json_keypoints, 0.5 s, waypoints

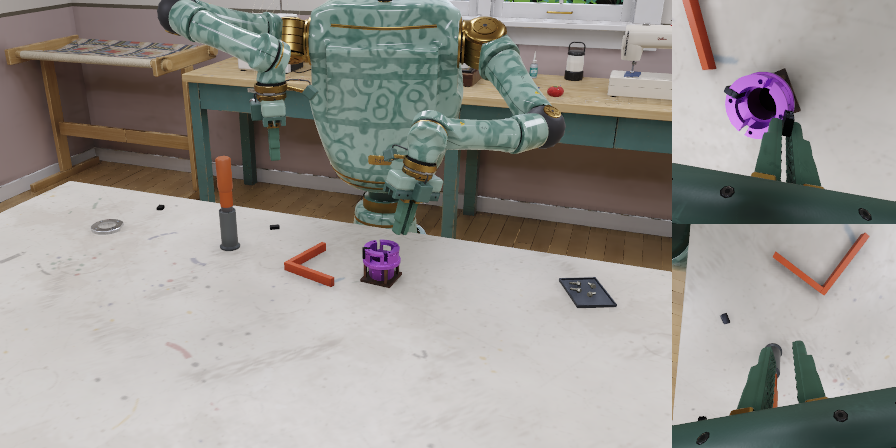R 435 -199 241, 1 1 -100, 95 32 1, 18. L 504 83 109, 8 -24 -97, -59 77 -24, 6. Base. Camera 1846 183 705, -90 -16 -40, -17 99 -1
{"right": {"points": [434.3, -200.2, 360.7, 417.0, -205.7, 240.5, 453.4, -193.2, 240.9]}, "left": {"points": [494.1, 112.2, 225.0, 496.1, 93.4, 105.8, 511.7, 73.0, 112.2]}, "base": [0.0, 0.0, 0.000]}

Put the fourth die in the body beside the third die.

{"right": {"points": [434.4, -199.9, 360.8, 416.9, -205.4, 240.7, 453.3, -193.0, 240.9]}, "left": {"points": [546.4, 115.4, 216.7, 561.2, 75.3, 104.1, 567.7, 58.4, 112.8]}, "base": [0.2, 0.0, 0.000]}
